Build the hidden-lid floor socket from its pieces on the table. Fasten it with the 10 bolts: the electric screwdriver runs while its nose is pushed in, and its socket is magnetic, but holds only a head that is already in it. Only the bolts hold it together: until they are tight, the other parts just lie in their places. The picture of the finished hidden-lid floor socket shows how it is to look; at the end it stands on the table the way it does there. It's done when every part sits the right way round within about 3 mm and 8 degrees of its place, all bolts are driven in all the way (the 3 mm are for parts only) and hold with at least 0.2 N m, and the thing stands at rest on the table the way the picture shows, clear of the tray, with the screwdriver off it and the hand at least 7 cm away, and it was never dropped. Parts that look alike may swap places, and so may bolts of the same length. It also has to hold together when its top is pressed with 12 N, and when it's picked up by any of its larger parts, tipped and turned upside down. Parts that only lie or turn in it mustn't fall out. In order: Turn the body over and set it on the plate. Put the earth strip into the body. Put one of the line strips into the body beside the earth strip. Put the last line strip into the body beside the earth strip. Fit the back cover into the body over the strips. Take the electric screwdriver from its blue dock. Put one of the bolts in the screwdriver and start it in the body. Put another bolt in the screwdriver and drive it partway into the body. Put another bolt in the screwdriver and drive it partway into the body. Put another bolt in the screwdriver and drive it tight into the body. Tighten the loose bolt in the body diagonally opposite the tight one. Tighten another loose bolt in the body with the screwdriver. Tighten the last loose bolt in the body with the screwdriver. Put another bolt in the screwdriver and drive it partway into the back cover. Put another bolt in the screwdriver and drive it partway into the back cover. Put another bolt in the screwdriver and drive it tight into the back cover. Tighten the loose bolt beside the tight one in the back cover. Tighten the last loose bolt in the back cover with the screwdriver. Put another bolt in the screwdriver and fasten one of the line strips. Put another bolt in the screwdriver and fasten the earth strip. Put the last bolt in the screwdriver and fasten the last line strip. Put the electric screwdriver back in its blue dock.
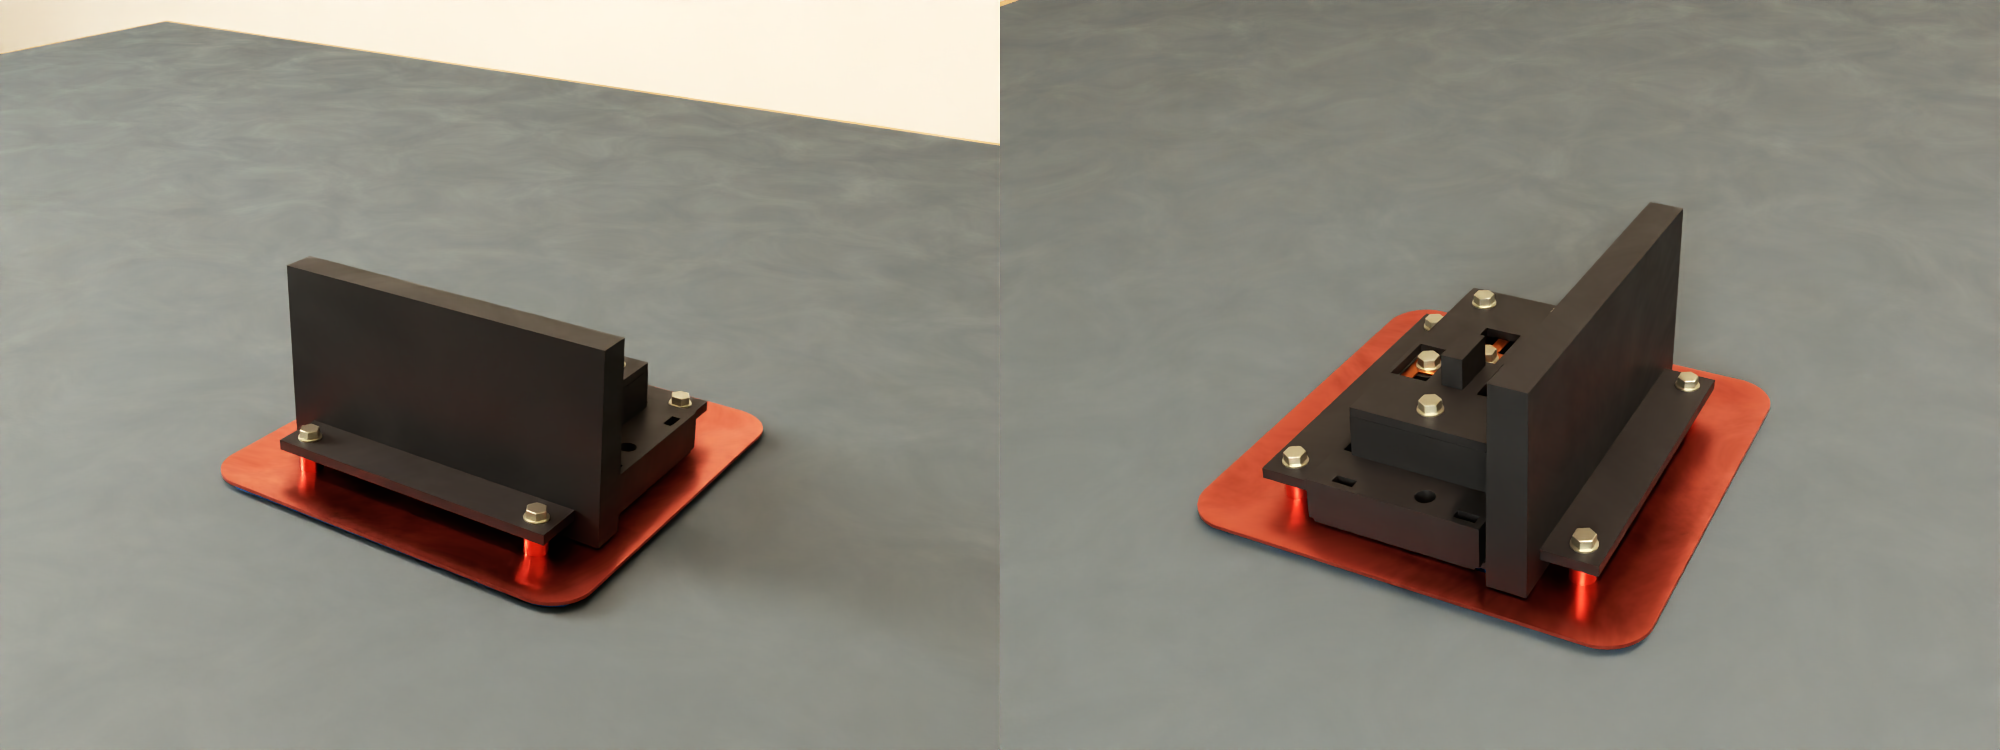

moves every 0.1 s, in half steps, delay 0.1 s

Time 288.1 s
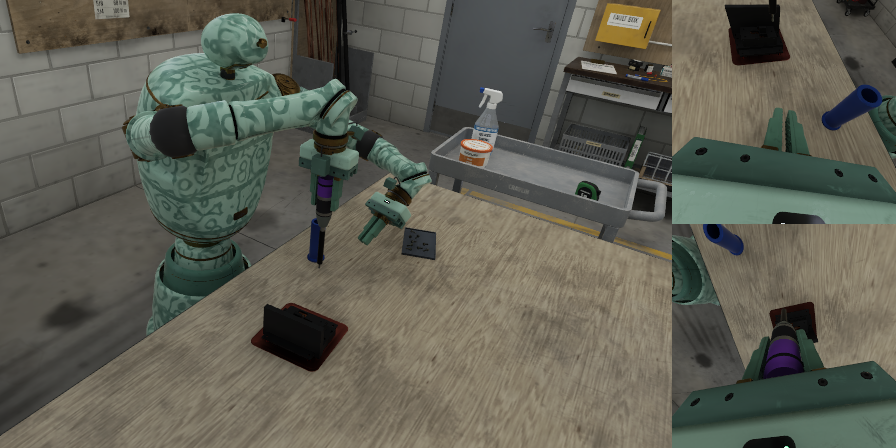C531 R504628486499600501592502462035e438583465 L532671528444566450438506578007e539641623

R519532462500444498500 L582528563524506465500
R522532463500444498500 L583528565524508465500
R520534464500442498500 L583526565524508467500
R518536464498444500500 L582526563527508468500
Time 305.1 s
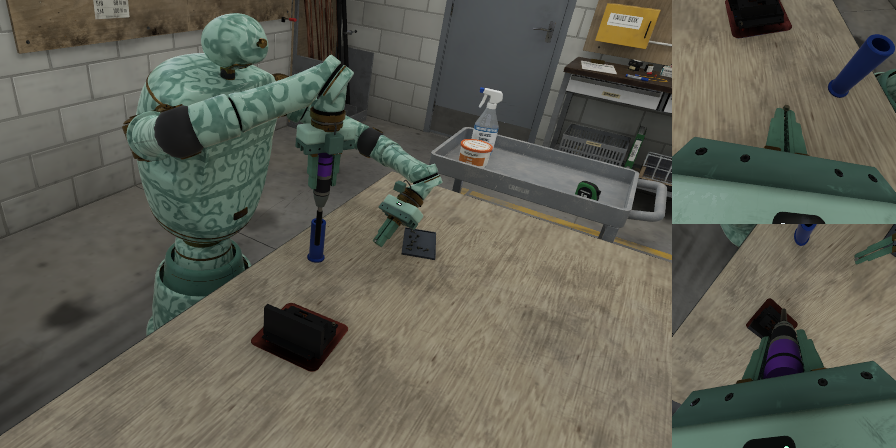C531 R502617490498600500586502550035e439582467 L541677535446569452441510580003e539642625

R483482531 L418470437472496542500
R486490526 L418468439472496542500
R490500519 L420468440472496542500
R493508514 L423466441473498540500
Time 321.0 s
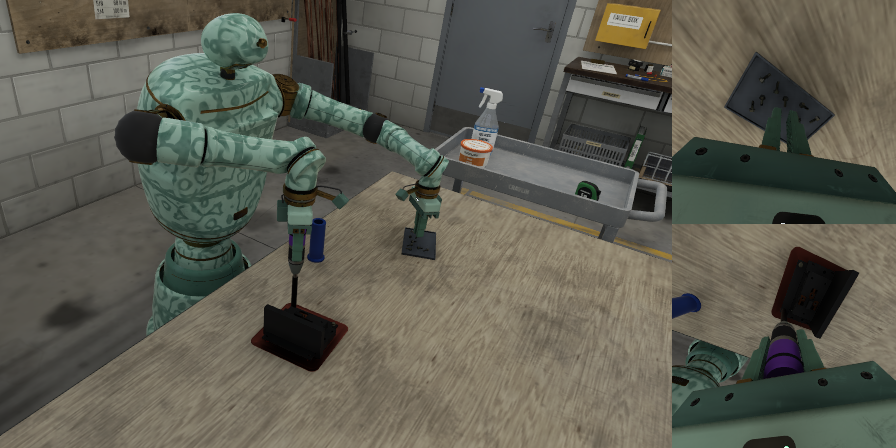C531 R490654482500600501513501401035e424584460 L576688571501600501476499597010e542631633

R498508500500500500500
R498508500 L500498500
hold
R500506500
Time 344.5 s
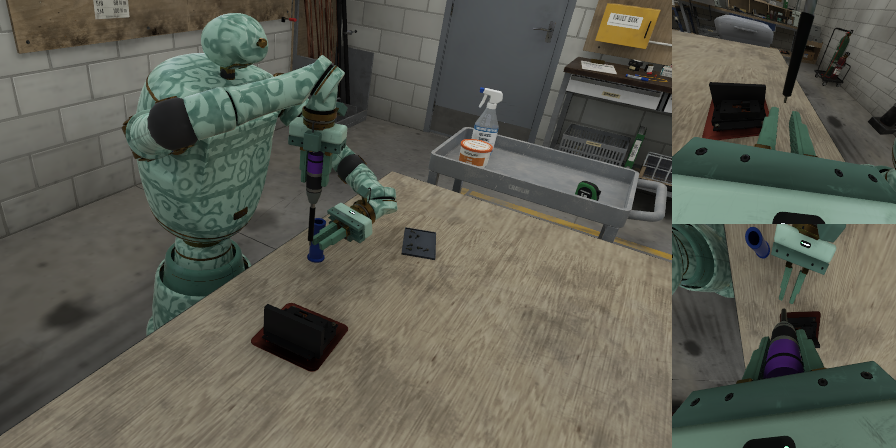C531 R497619497499600501596501472035e436579466 L502660505428525435433502575017e526657610

R474506447500530500500 L566524570507508461500
R469512436500534500500 L571528575507512457500
R466518430500536500500 L574530578509514454500
R465520428498538500500 L574532578511516454500
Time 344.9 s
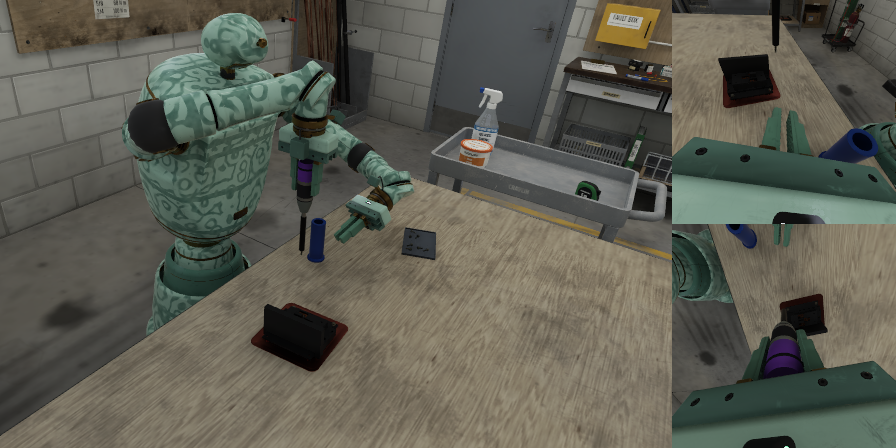C531 R492620487499600501588501453035e427580462 L516665520434546441440516578010e533651621

R463522427498540500500 L572532580513518455500
R463520427500540500500 L572530579513518455500
R465520428500538500500 L574530578514520457500
R468522432500534500500 L576528579514522459500
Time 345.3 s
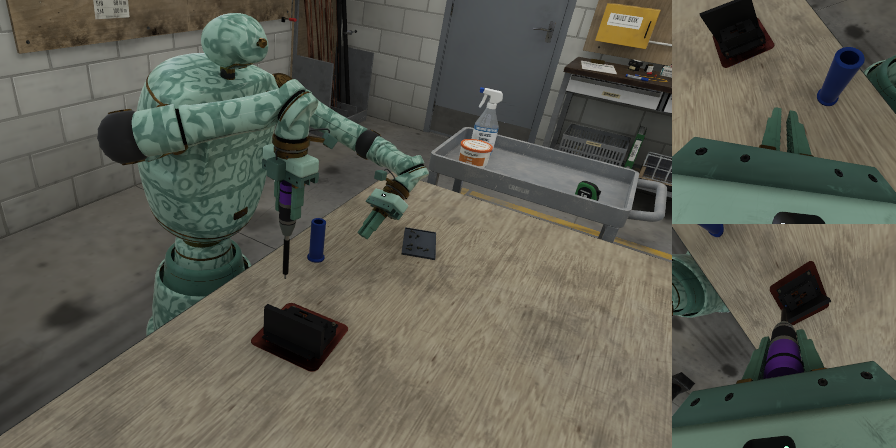C531 R484626471500600501571501429035e416584457 L533672537448571452457526586010e538643630

R475528442500530500500 L578528579516524459500e508480525
R481534457498522500500 L578530579518524458500
R488540476498514500500 L578530579519524460500
R493544489500508500500 L579528581519526462500
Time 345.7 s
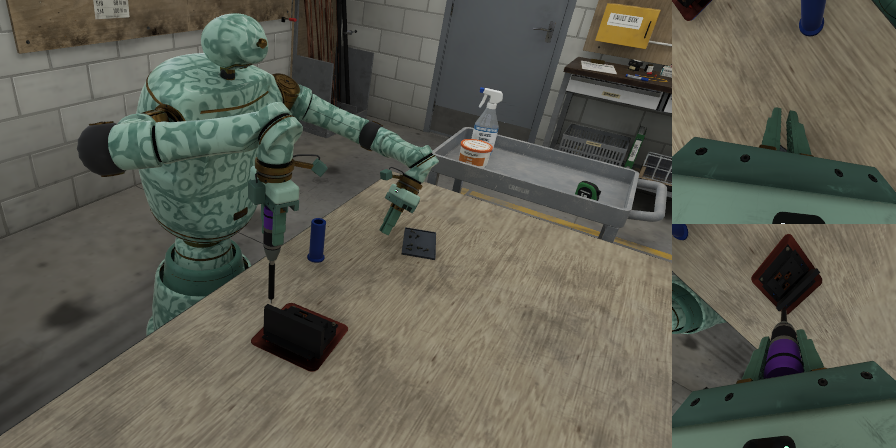C531 R479631460500600502555501416035e409589455 L548678552463587467477526594010e540638636

R497548497 L579526581522528463500
R498550500 L576524579524526465500
R498546500 L573520576523524467500
R498536500 L563516566520522472500
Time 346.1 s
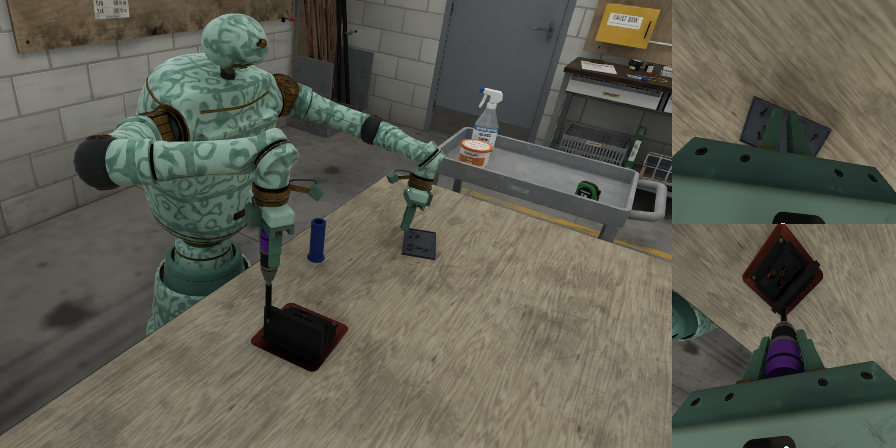C531 R478644457500600501550501414035e408595453 L567684572486598488504513599010e541635641

R499520502 L541512547514516482500
R499508502 L523508525510508489500
R498502500 L511504512505504495500
R498502500 L506502507503502497500
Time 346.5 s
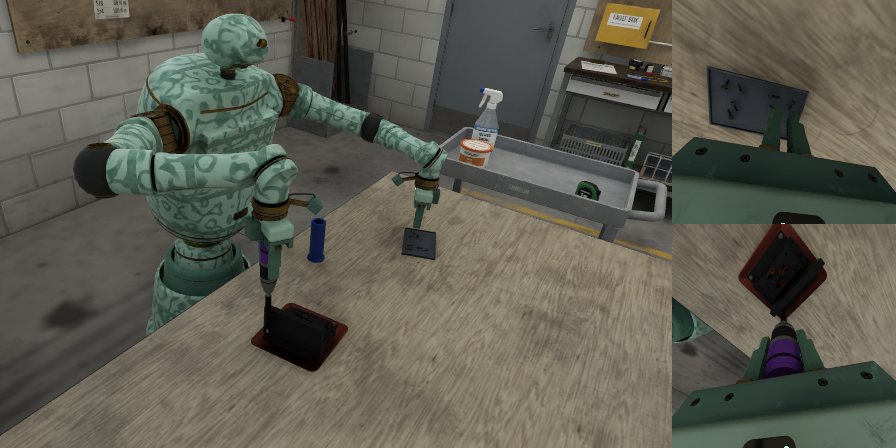C531 R478649457500600501550501414035e408598453 L577687582499600499516501599010e541635643

L503500505501502498500
R499500502 L501500504
hold
hold
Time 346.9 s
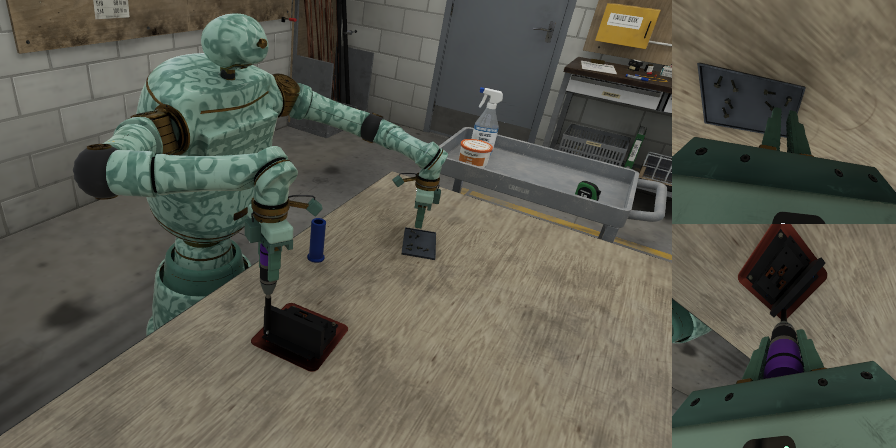C531 R478650457500600501550501414035e408598453 L579687583501600501518499598010e541635643

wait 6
L500498502
hold
hold
hold
R498498500
hold
R498502500
R498504500
R498504500
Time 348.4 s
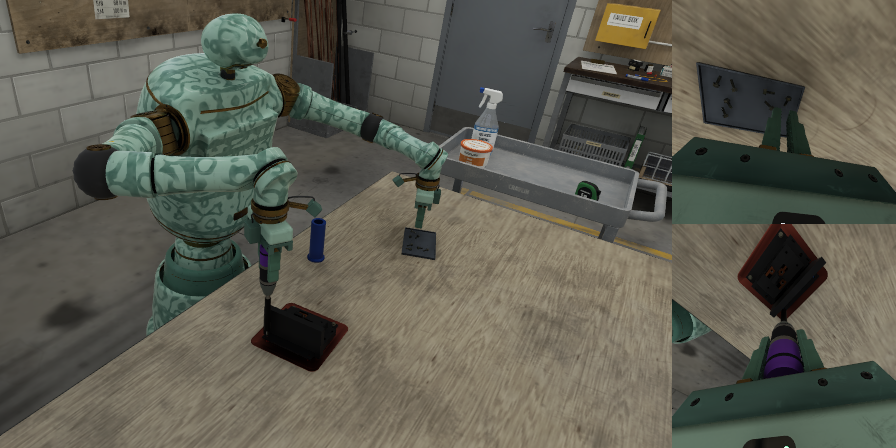C531 R478651457500600501550501414035e407598453 L579687583501600501518499598010e541635643

R498502500
hold
hold
hold
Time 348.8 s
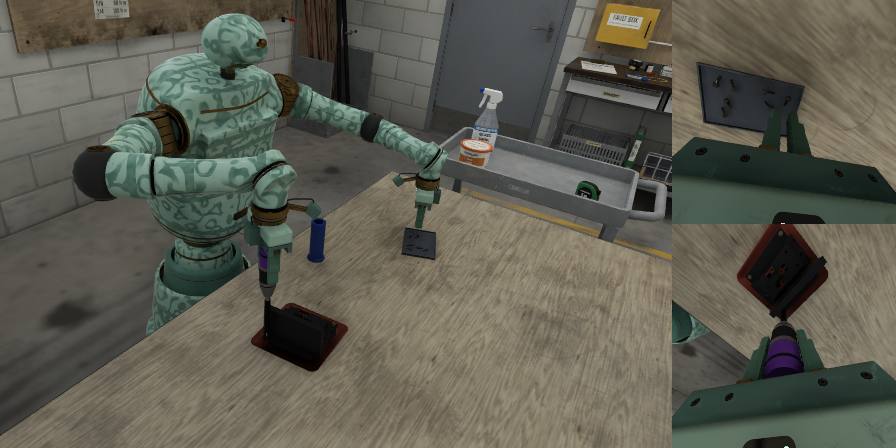C531 R477652457500600501550501414035e407599452 L579687583501600501518499598010e541635643

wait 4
R498496500
R499494502
hold
R500496502
R500500500
hold
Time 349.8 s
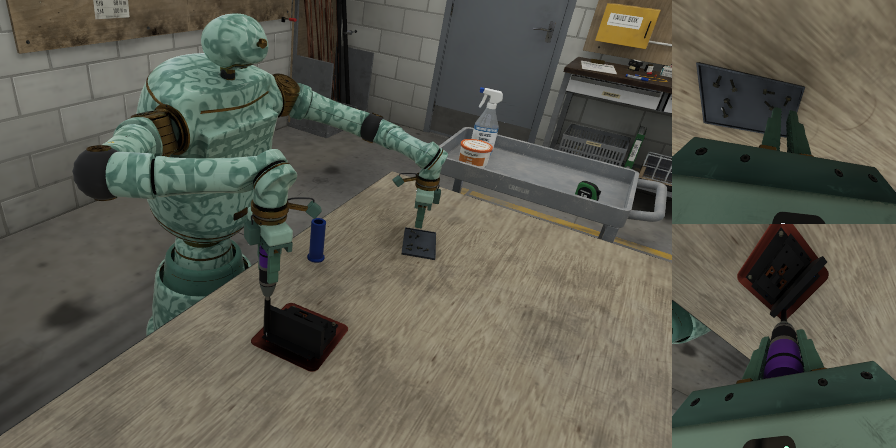C531 R477652457500600501550501414035e407599452 L579687583501600501518499598010e541635643

hold
R499500502
hold
hold
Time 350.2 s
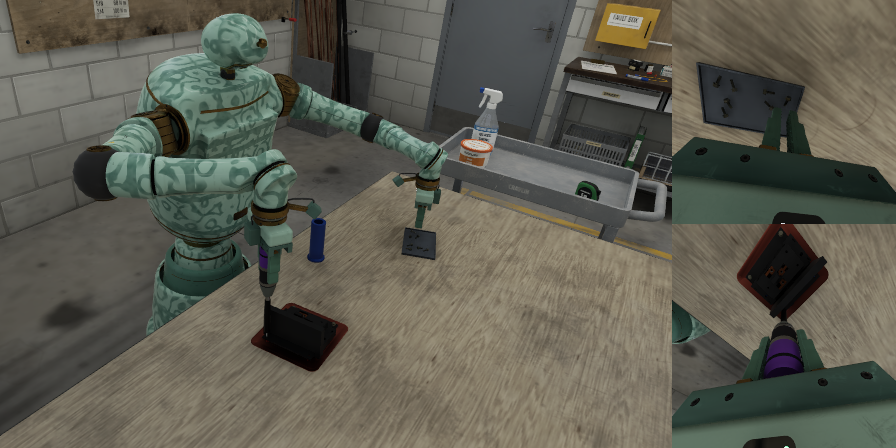C531 R478652457500600501550501414035e407599452 L579687583501600501518499598010e541635643

hold
hold
R498498500
R500496500
R500494502
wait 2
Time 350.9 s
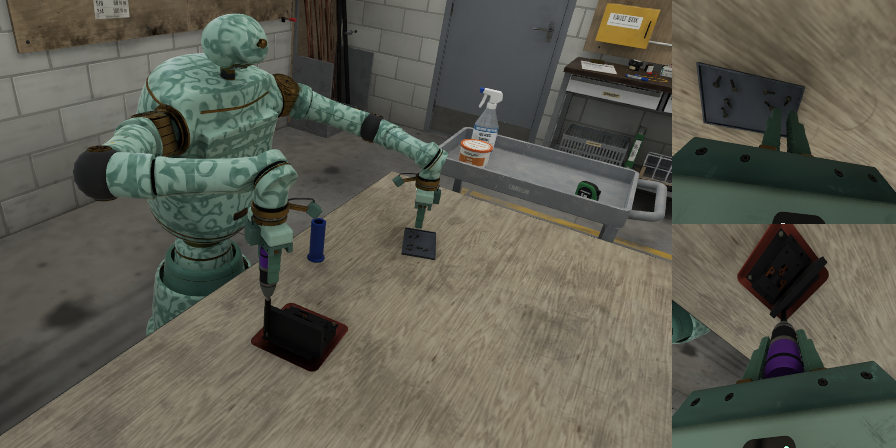C531 R478652457500600501550501414035e408599452 L579687583501600501518499598010e541635643

R498498500
R500500500
hold
hold
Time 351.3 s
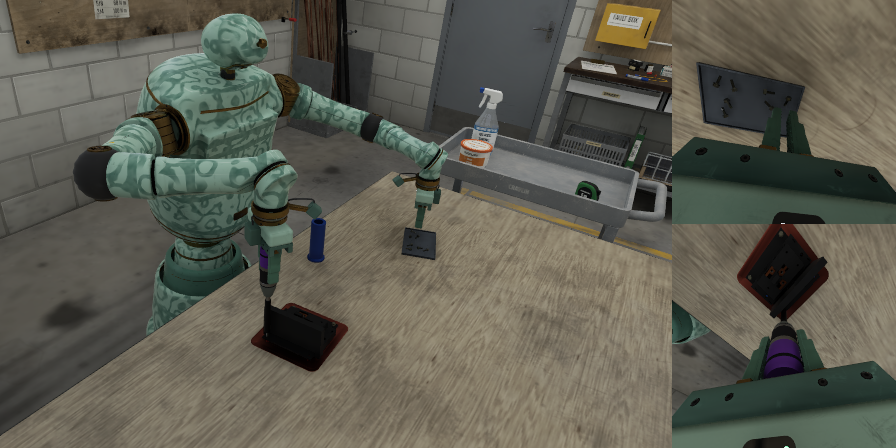C531 R478652457500600501550501414035e408599452 L579687583501600501518499598010e541635643

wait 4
R498498500
R498502500
R498504500
R500504500
R500502502
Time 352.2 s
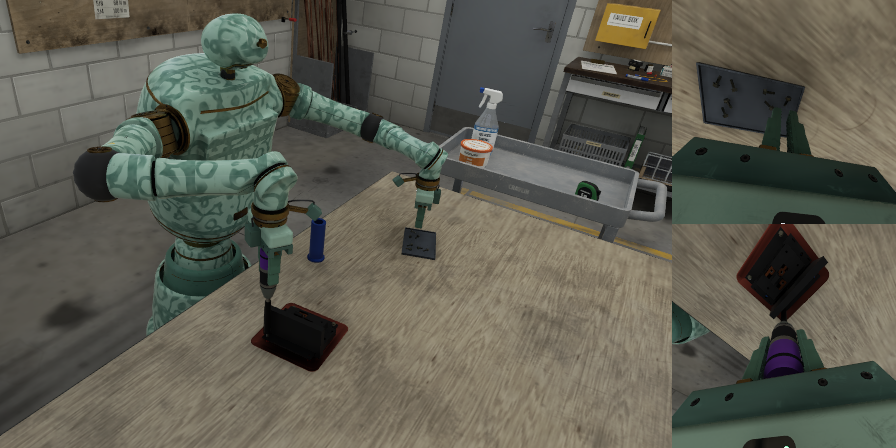C531 R478653457500600501550501414035e408599452 L579687583501600501518499598010e541635643

R499502502
R499504502
R499504502
R499506502
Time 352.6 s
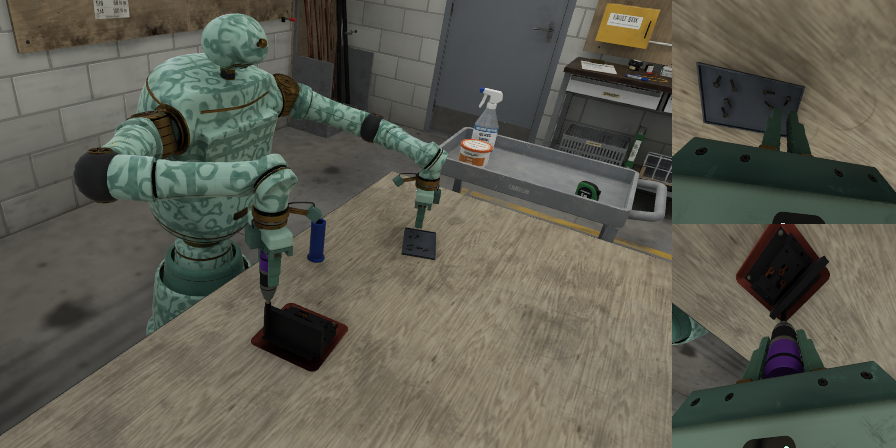C531 R478654457500600501550501414035e408600452 L579687583501600501518499598010e541635643

R498508500
hold
R498506500
hold
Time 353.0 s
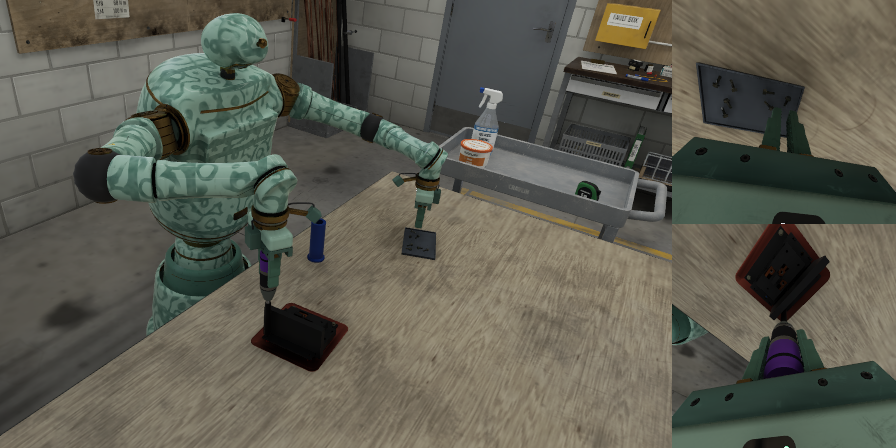C531 R478654458500600501550501414035e408600452 L579687583501600501518499598010e541635643

hold
hold
hold
hold
